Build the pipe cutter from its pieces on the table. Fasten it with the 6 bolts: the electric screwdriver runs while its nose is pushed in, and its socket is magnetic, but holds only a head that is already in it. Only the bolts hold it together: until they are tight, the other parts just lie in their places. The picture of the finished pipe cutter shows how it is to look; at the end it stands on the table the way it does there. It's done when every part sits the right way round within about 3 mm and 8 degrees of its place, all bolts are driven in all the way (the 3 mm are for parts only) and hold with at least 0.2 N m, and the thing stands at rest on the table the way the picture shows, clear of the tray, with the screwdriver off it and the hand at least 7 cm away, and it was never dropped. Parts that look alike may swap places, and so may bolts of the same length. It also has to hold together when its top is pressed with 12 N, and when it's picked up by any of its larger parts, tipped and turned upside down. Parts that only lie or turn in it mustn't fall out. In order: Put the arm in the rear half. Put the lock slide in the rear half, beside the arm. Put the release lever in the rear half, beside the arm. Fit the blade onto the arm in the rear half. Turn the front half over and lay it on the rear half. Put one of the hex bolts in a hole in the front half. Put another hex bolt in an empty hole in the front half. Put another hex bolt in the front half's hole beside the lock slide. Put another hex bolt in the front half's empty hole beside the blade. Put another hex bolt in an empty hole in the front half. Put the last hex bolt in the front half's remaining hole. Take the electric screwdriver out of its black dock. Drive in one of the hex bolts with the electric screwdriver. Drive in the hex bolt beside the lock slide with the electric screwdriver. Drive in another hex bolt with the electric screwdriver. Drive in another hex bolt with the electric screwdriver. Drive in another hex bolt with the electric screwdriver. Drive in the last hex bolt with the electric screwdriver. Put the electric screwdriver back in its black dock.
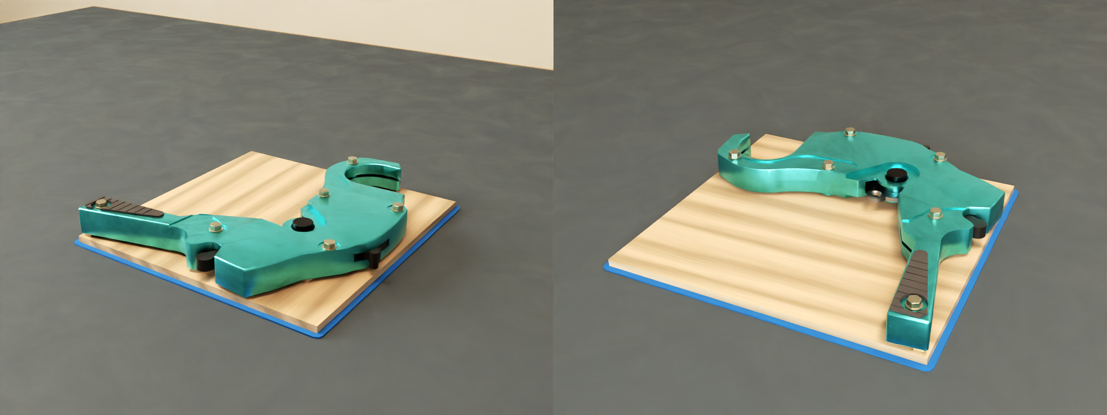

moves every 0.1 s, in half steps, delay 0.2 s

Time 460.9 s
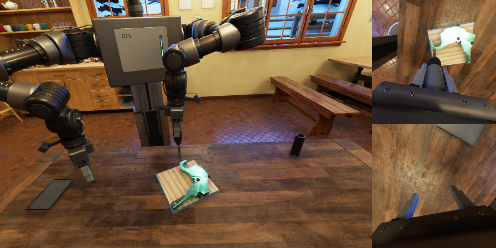C528 R405608362500600500443500582080e350517354 L486591396493600499508500400035e547499397

L501508502
L498508501
L498508501
L500508500
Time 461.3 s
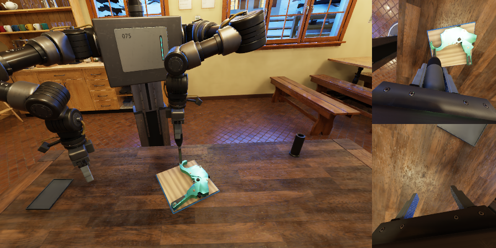C528 R405608362500600500443500582080e350517354 L486593396493600500508500400035e547501397

L501508502
L501508502
hold
hold
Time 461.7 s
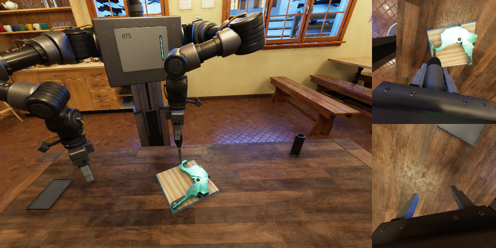C528 R404608362500600500443500582080e350517354 L486594396493600499508500400035e547502397

L501504502
L501506502
L501506502
L501506502
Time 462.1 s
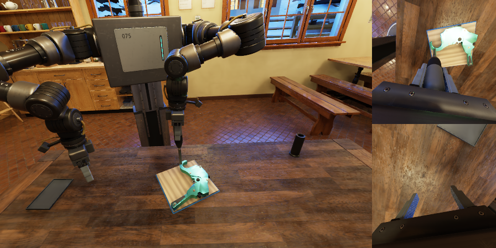C528 R404608362500600500443500582080e350517354 L486595396493600499508500400035e547503397

hold
L501506502
L501508502
hold
